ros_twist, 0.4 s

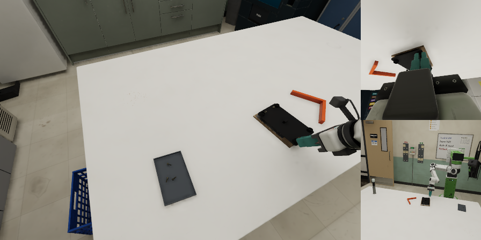R 579 -307 55, 42 -3 -91, 7 100 0, 6. Base. Head -25 52. Camera 510 163 503, 56 -26 -79, -42 -91 0

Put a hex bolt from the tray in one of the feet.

twist: {linear: {x: 0.006, y: -0.012, z: -0.012}, angular: {x: 0.00, y: 0.00, z: 0.00}}
gripper: {position: 0.004}
cmd_vel: {linear: {x: 0.000, y: 0.000}, angular: {z: 0.000}}
head: {pan: 0.00, tilt: 0.00}
